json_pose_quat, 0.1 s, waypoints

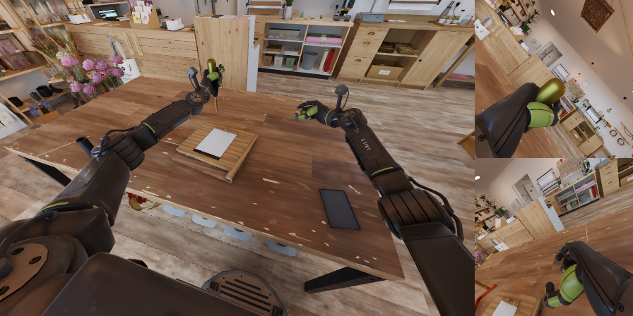R 748 -32 186, 13 90 -42, 99 -15 0, 32, tips 16 15 108, 16 79 109, 6 44 74, -10 40 66, -21 39 60. L 788 282 297, 74 -67 8, -65 -74 -14, 0, tips 36 -63 102, 20 -35 71, 5 -34 72, -9 -30 66, -21 -28 66. Base. Head 17 47. Camera 102 24 545, 65 20 -73, 29 -96 0
{"right": {"position": [0.748, -0.032, 0.186], "rotation": [0.353, -0.638, -0.550, -0.408], "gripper": 0.032, "thumb": [0.016, 0.015, 0.108], "index": [0.016, 0.079, 0.109], "middle": [0.006, 0.044, 0.074], "ring": [-0.010, 0.040, 0.066], "little": [-0.021, 0.039, 0.060]}, "left": {"position": [0.788, 0.282, 0.297], "rotation": [0.214, 0.614, -0.286, 0.704], "gripper": 0.000, "thumb": [0.036, -0.063, 0.102], "index": [0.020, -0.035, 0.071], "middle": [0.005, -0.034, 0.072], "ring": [-0.009, -0.030, 0.066], "little": [-0.021, -0.028, 0.066]}, "base": [0.000, 0.000, 0.000], "head": [0.294, 0.816]}

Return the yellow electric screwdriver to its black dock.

{"right": {"position": [0.748, -0.033, 0.186], "thumb": [0.016, 0.014, 0.108], "middle": [0.007, 0.044, 0.074], "ring": [-0.010, 0.040, 0.065], "little": [-0.022, 0.039, 0.059]}, "left": {"position": [0.786, 0.289, 0.312], "rotation": [0.211, 0.622, -0.281, 0.700], "thumb": [0.035, -0.066, 0.101], "index": [0.021, -0.044, 0.057], "middle": [0.005, -0.045, 0.058], "ring": [-0.010, -0.043, 0.055], "little": [-0.021, -0.039, 0.047]}, "head": [0.278, 0.817]}
